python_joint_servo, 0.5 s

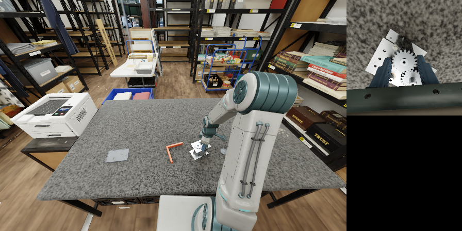R joints 16 25 12 126 -10 29 -60, 456 -38 112, 0 0 -100, -90 43 0, 43. Torso joints 505. Base. Camera 7 153 764, 75 2 -66, 3 -100 0
arm.servo_j([0.274, 0.445, 0.207, 2.198, -0.181, 0.512, -1.049])
arm.gripper.move(0.043)
torso.move(0.505)
base.move(0.000, 0.000, 0.000)

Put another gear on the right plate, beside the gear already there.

arm.servo_j([0.275, 0.443, 0.208, 2.200, -0.181, 0.513, -1.049])
arm.gripper.move(0.058)
